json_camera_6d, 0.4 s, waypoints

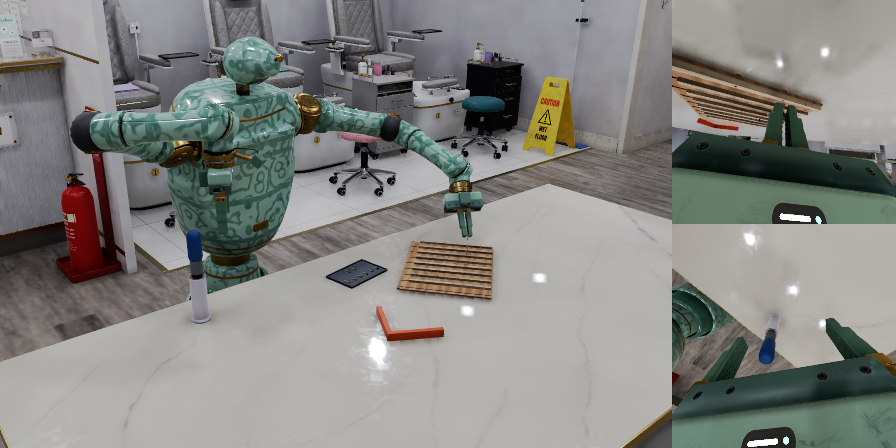R -246 -14 1459, 0 93 38, 12 38 -92, 110. L 390 26 1979, 7 94 -33, 100 -7 2, 6. Base. Camera 816, 0 -93 -38
{"right": {"position": [-0.246, -0.014, 1.459], "rotation": [0.993, -0.046, 0.109, 0.118, 0.376, -0.919], "gripper": 0.110}, "left": {"position": [0.390, 0.026, 1.979], "rotation": [-0.001, 0.335, 0.942, 0.998, -0.066, 0.025], "gripper": 0.006}, "base": [0.000, 0.000, 0.000]}

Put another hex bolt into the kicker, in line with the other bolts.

{"right": {"position": [-0.246, -0.014, 1.459], "rotation": [0.994, -0.040, 0.099, 0.107, 0.373, -0.922], "gripper": 0.110}, "left": {"position": [0.389, 0.038, 1.974], "rotation": [-0.001, 0.334, 0.942, 0.997, -0.067, 0.025], "gripper": 0.000}, "base": [0.000, 0.000, 0.000]}
